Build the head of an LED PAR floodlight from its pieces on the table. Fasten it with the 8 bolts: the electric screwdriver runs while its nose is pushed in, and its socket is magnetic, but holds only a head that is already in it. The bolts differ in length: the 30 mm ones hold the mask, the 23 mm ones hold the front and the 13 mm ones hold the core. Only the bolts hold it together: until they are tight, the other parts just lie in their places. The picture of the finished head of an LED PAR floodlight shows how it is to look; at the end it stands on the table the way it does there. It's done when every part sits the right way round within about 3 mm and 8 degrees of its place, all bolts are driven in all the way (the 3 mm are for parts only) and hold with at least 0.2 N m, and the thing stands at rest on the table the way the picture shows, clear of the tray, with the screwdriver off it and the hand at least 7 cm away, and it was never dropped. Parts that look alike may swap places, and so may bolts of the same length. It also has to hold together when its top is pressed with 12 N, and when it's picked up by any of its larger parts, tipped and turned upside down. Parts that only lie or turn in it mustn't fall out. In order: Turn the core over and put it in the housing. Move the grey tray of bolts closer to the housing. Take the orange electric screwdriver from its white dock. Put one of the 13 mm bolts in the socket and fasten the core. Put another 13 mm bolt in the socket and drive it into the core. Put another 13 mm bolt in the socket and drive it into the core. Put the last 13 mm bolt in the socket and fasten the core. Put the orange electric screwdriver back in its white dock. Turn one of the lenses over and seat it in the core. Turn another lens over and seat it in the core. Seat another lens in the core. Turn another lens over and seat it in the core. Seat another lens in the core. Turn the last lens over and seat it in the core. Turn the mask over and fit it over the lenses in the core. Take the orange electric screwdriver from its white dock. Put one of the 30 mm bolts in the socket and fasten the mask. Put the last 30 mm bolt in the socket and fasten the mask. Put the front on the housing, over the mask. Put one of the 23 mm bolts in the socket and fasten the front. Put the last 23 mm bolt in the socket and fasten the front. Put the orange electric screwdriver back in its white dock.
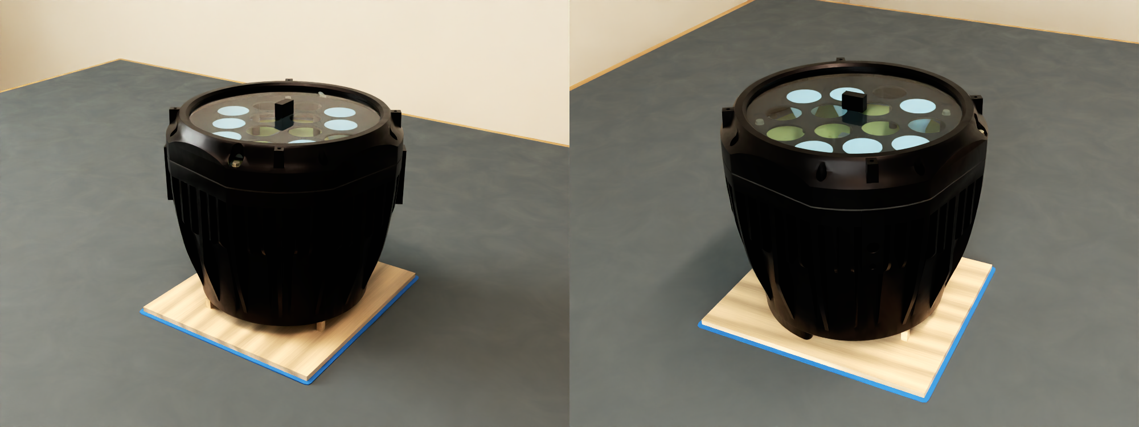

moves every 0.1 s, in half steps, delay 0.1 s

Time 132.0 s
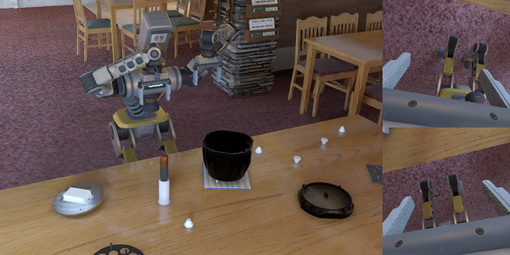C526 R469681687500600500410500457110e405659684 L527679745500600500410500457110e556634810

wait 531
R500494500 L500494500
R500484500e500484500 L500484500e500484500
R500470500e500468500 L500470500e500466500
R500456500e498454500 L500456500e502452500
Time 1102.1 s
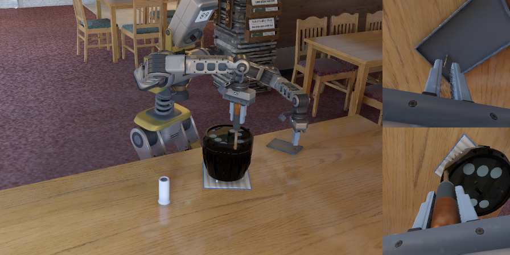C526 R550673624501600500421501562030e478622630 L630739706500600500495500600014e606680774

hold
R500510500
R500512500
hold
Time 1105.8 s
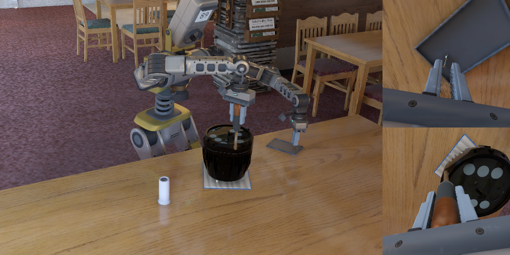C526 R550673624501600500421501562030e478622630 L630739706500600500495500600014e606680774

R502500500
R502494500
R502492500
R502490500
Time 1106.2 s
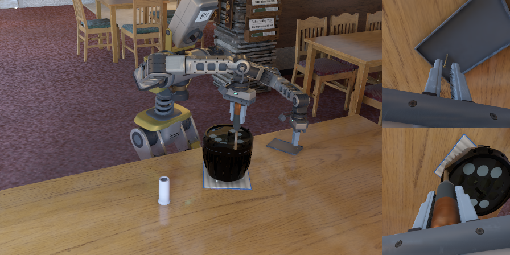C526 R550672624500600500421500562030e478622630 L630739706500600500495500600014e606680774

R500488500
hold
hold
hold
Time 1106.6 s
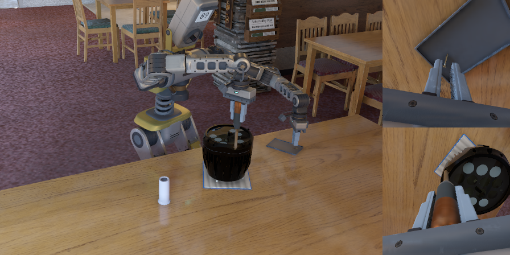C526 R550671624501600501421500562030e478622630 L630739706500600500495500600014e606680774

hold
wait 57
R500494500 L498504500
R500486502 L498508500500500500495
R502470502 L498516500
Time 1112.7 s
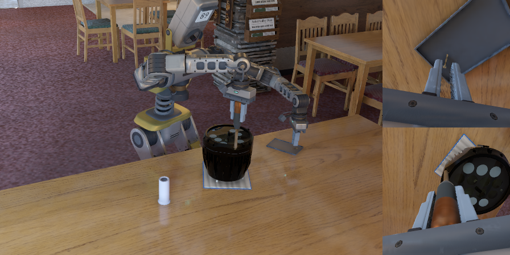C526 R550671624501600501421500562030e478622630 L630739706500600500495500600014e605681774

R502458502 L500520500
R500458502 L500520502
R500468500 L500518500
R500480500 L500514500
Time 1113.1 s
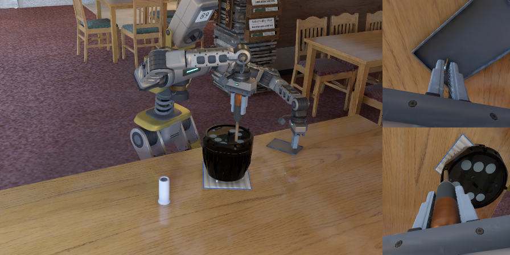C526 R550663624501600501421500562030e479619632 L630743706500600500495500600008e605682773

L500512500
L500508500
L500506500
hold
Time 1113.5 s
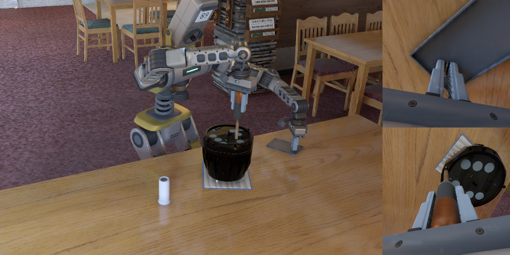C526 R550661624501600500421500562030e479619632 L630745706500600500494500600008e605683773

L500504500
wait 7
L500504500500500500492
hold
hold
hold
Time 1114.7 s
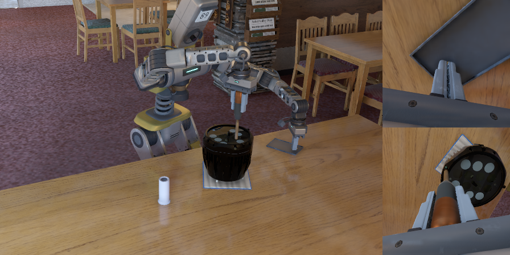C526 R550661624501600501421500562030e479619632 L630745706500600500494500600002e605683773

hold
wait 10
R503494507500498500500 L500498500
R507490516500496500500 L498490500
R514484531500494500500 L498478500500496502500
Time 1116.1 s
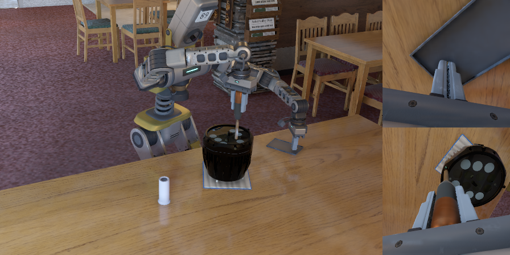C526 R551661625501600501421500561030e480618633 L630745705500600500495500600002e605683773

R521478543500490500500e521482520 L496470499499492504500
R528474556500486500500 L491468494497484507500
R536472568500484500500 L485466491496474511500
R543472575500482500500 L480468486495462515500
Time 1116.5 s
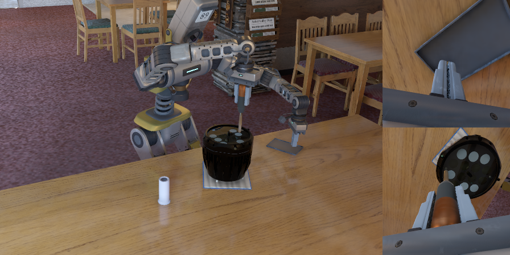C526 R555657633501600501417500556030e484616636 L629740705497600499488501599002e605682773

R546474580500480500500 L475474483494452519500
R548478582500478500500e550486546 L469480482496446524500
R546480580498478500500 L467480482497444526500
R544484579498480500500 L469480482499442528500
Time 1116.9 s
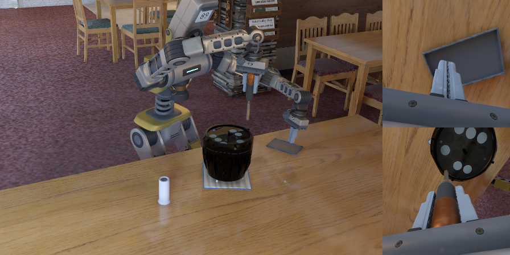C526 R566651652500600501409500541030e497612647 L622733701483598491451499587002e605682773

R540492579500480500500 L469480482501442529500
R536502570500482500500 L469480482503444529500
R530510557500486500500 L469480482504446531500e499502504
R523512541500490500500 L469480482506446534500
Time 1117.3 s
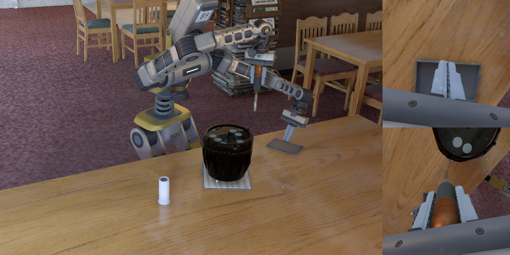C526 R574650667500600500404500529030e505613654 L617729698470594483423487563002e604684773

R517512530500494500500 L469480482510446534500
R509510516500496498500e506498509 L469480482512448535500
R505508507 L469480482513450537500
L469478482515452537500
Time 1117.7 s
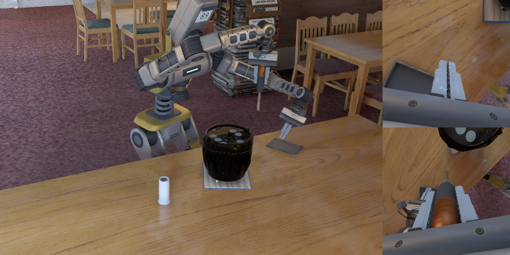C526 R578653674500600500403500523030e509614658 L610725694456586474411462527002e604685774

L469478482517452538500
L469478482517454540500
L471478482519456540500
L471478482522458543500
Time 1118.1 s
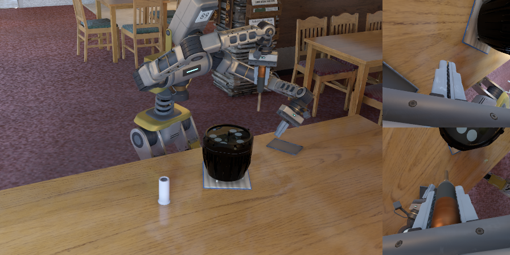C526 R578653674501600500403501523030e509614658 L602720690442573464426434486002e603687774

L471478482524460543500
L471478480524460543500
L471476480526462546500e498504502
L471476482528466546500
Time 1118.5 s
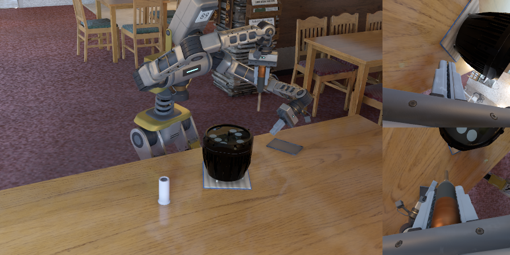C526 R578653674501600500403501523030e509613658 L596715685432560457459421454002e602689774

L473476483528468546500
L471478482528470548500
L471476480530470548500
L471476480532474549500
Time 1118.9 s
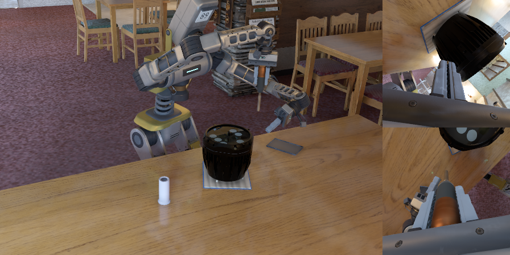C526 R578653674501600500403501523030e509613658 L591710682425546453495425435002e601691773

L473476481532476549500
L473478483534478549500
L472478485533482551500
L475476483533484551500e496506499
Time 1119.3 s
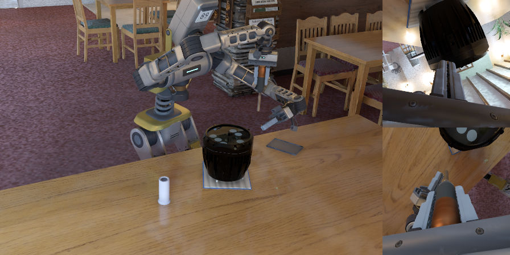C526 R578653674501600500403501523030e509613658 L584705678420530448532448421002e600693773

L477476483534484549500
L480474486529488542500
L483474491524492535500
L487476492517494528500
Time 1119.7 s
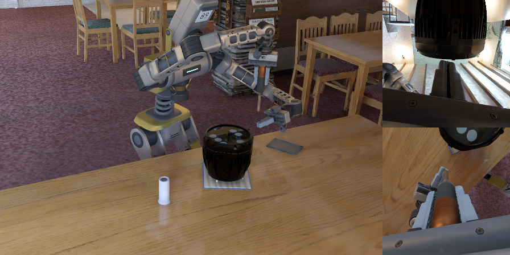C526 R578653674501600500403501523030e509613658 L579699674418513444555487417002e599695773

L491480494511496518500
L494484497504498509500
L498488498502498502500
hold
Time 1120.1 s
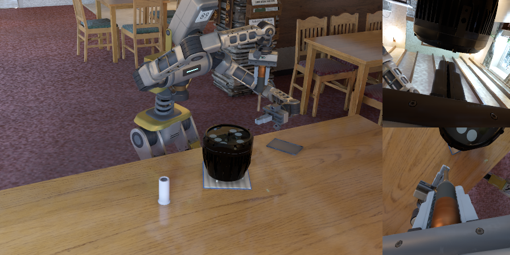C526 R578653674501600500403501523030e509613658 L577695673419508442558500418002e599695773

hold
hold
hold
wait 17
L500500500500500500509
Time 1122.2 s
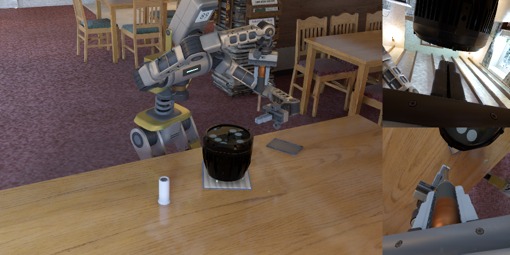C526 R578653674501600500403501523030e509613658 L577695673419508442558500419002e599695773

hold
hold
L500500500500500500509
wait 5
R500508500
R500528498
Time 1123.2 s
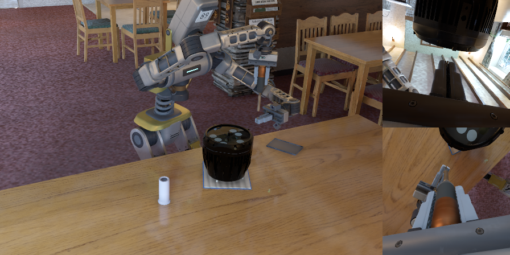C526 R578654674501600500403501523030e509614658 L577695673419508442558500419003e599695773

R498540498
R498532498
hold
L500498502
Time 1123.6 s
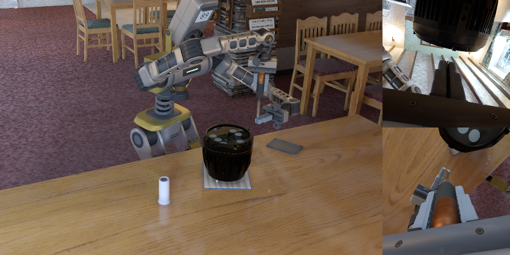C526 R578661673501600500403501523030e508616655 L577695673419508442558500419003e599695773

hold
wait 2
R500500502
hold
R500502500
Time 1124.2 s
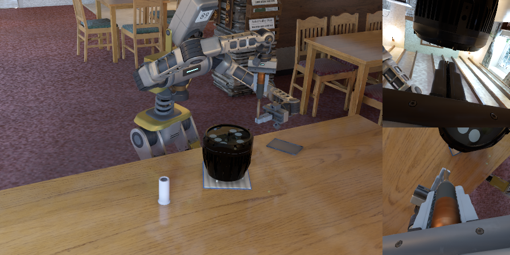C526 R578660673501600500403501523030e508616655 L577695673419508442558500419003e599695773

R498504500
R498506500
R498506500
R500506500500498500500
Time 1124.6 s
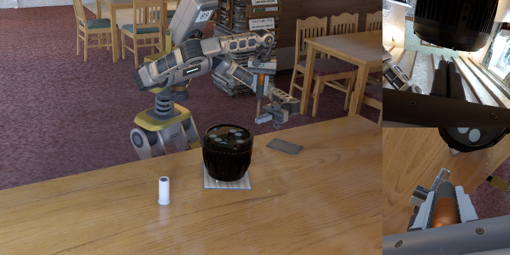C526 R577661674501600500403501523030e508616655 L577695673419508442558500419003e599695773

R500504500500494500500
R500502500500486500500
R500502500500472500500
R500502500500460500500
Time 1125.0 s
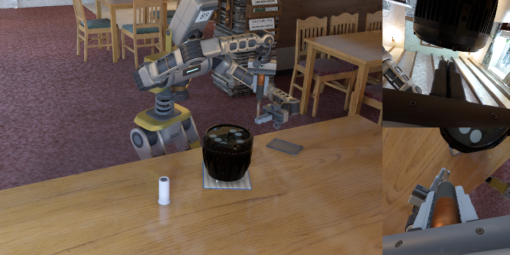C526 R577662673501600500402501518030e508616654 L577695673419508442558500419003e599695773

R498500500500454500500e502502498
R498500500498450500500
R500500500498450500500
R500500500500450502500
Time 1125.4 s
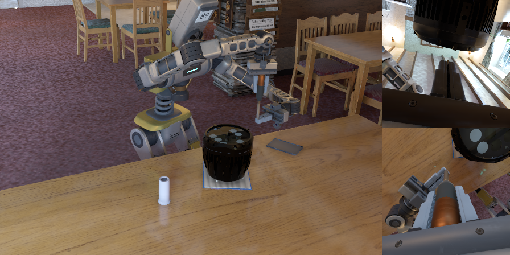C526 R577662673501600500401501485030e508618653 L577695673419508442558500419002e599695773

R500500498500450502500
R500498500500450500500
R500500500500450500500e501502496
R500500500500448500500
